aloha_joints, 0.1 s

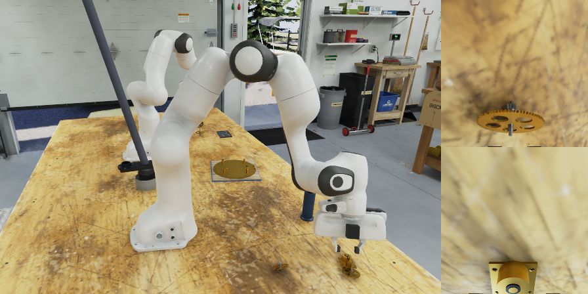R joints -14 31 -16 126 -28 25 -65, 519 -654 39, -14 -31 -94, 89 -45 1, 44. L joints -32 28 -15 129 58 31 -32, 421 737 48, 29 -16 -94, 86 -40 33, 18. Camera -75 -1236 654, 29 88 -37, 95 -32 0
[-0.556, 0.487, -0.264, 2.255, 1.006, 0.534, -0.559, 0.22, -0.249, 0.549, -0.273, 2.200, -0.497, 0.440, -1.137, 0.55]

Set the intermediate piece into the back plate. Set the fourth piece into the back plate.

[-0.578, 0.516, -0.246, 2.235, 1.024, 0.553, -0.603, 0.22, -0.256, 0.580, -0.275, 2.189, -0.496, 0.423, -1.129, 0.55]
